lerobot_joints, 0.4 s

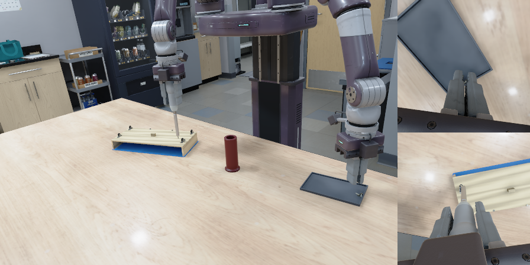R joints -26 47 34 72 0 26 1, 455 2 201, 1 1 -100, 43 -90 0, 36. L joints 55 85 15 55 0 24 1, 324 559 47, 0 0 -100, -82 57 0, 7. Torso joints 890. Base. Camera 1031 804 487, -59 -70 -39, -73 67 -10
{"right_j1.pos": -25.8, "right_j2.pos": 47.1, "right_j3.pos": 34.0, "right_j4.pos": 72.0, "right_j5.pos": -0.2, "right_j6.pos": 25.5, "right_j7.pos": 0.5, "right_grip.pos": 38, "left_j1.pos": 54.6, "left_j2.pos": 85.4, "left_j3.pos": 14.8, "left_j4.pos": 55.2, "left_j5.pos": 0.3, "left_j6.pos": 24.5, "left_j7.pos": 0.5, "left_grip.pos": 8, "t1.pos": 889.7, "forward.pos": 0.0, "left.pos": 0.0, "turn_left.pos": 0.0}

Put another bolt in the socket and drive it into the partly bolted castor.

{"right_j1.pos": -25.8, "right_j2.pos": 47.0, "right_j3.pos": 34.0, "right_j4.pos": 72.1, "right_j5.pos": -0.1, "right_j6.pos": 25.6, "right_j7.pos": 0.5, "right_grip.pos": 0, "left_j1.pos": 54.6, "left_j2.pos": 91.0, "left_j3.pos": 13.0, "left_j4.pos": 50.1, "left_j5.pos": -0.3, "left_j6.pos": 25.8, "left_j7.pos": 1.0, "left_grip.pos": 9, "t1.pos": 889.8, "forward.pos": 0.0, "left.pos": 0.1, "turn_left.pos": 0.0}
